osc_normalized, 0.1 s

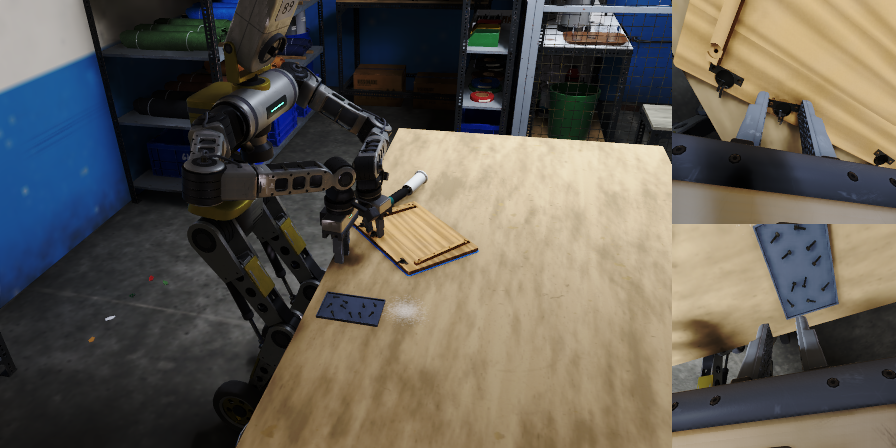R 399 -288 131, 0 0 -100, -1 -100 0, 26. L 388 -6 30, 7 15 -99, 91 -42 0, 33. Base. Camera 822 -1346 888, -33 80 -51, 93 36 -4

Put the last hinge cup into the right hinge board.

[0.000, 0.000, 0.000, 0.000, 0.000, 0.000, 0.52, -0.003, -0.001, -0.002, 0.000, -0.001, -0.074, 0.58, 0.000, 0.000, 0.000]
